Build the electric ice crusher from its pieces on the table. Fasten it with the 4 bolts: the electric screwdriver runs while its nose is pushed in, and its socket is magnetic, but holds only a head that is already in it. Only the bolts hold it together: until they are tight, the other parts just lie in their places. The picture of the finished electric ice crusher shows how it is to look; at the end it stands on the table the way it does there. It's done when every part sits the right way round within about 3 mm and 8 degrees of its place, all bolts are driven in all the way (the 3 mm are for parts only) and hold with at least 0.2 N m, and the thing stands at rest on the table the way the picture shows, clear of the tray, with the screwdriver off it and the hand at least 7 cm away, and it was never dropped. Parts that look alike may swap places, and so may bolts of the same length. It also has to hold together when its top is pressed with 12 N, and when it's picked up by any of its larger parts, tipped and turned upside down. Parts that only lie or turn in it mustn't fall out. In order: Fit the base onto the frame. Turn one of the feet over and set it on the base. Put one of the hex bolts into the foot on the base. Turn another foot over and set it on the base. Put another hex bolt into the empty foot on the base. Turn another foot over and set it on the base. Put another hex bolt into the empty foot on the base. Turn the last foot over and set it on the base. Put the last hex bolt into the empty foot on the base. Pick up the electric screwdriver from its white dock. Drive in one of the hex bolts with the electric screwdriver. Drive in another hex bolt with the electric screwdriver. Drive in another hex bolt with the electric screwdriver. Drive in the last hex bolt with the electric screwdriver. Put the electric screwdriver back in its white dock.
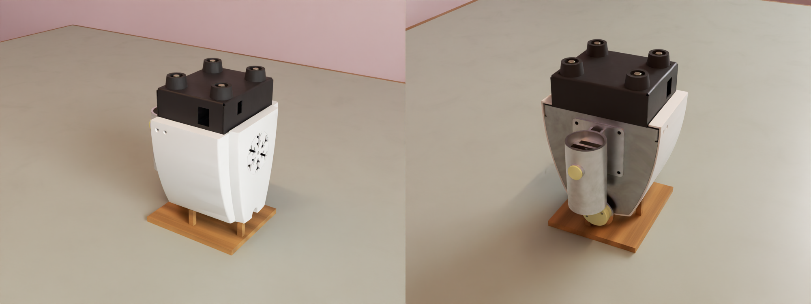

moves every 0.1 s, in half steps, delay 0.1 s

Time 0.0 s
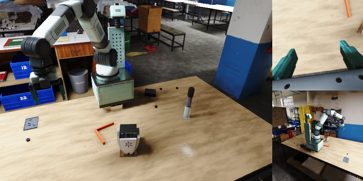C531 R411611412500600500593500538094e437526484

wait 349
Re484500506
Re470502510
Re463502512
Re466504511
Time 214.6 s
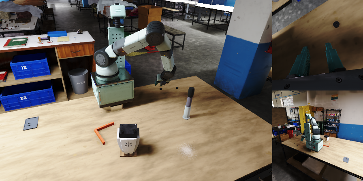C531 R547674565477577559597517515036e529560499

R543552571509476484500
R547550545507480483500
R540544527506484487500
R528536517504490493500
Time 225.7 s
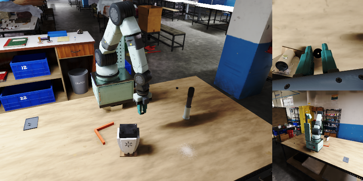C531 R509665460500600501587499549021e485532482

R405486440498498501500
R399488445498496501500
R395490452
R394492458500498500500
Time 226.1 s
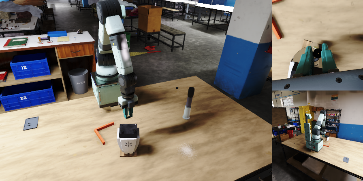C531 R489662448500600500586500551021e470530477

R393500460500496500500
R397512461
R408536458
R428562456500498500500
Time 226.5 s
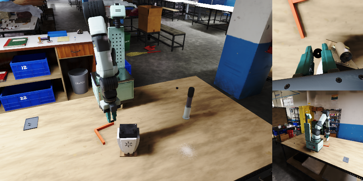C531 R467663440500600500585500552021e454531474

R453584455499496502500
R479596458
R500590466500498500500
R507576475500498500500
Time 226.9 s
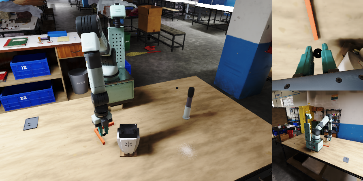C531 R459681431500600501584500554021e449544460

R508552481
R508538488
R504522493
R502512499
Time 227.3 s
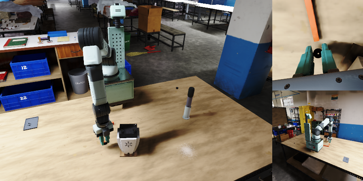C531 R460692428500600501584500554021e452555452

R502504499
hold
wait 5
R499502502500498500497
R499504504500498500496
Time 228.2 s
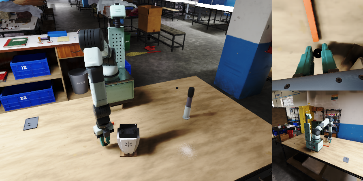C531 R460693427500600500584500554021e453556451

R498508506500500500509
R496508507
R493506508500500500509
R493504510
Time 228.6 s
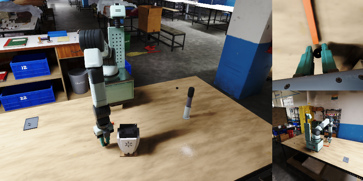C531 R460694428500600500584500555020e453557450

R493502510
R493500508
R493496508
R493496508
